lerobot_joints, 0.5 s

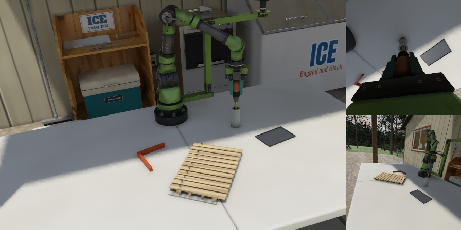R joints 0 5 56 116 -24 72 59, 198 263 940, 0 0 -100, 37 93 0, 33. Camera 1477 -346 1622, -85 20 -49, 27 96 -8
{"j1.pos": 0.4, "j2.pos": 4.8, "j3.pos": 55.7, "j4.pos": 116.2, "j5.pos": -24.4, "j6.pos": 71.7, "j7.pos": 59.4, "grip.pos": 35}

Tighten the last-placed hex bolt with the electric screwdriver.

{"j1.pos": 4.7, "j2.pos": -3.3, "j3.pos": 51.7, "j4.pos": 109.7, "j5.pos": -22.5, "j6.pos": 86.2, "j7.pos": 53.9, "grip.pos": 0}
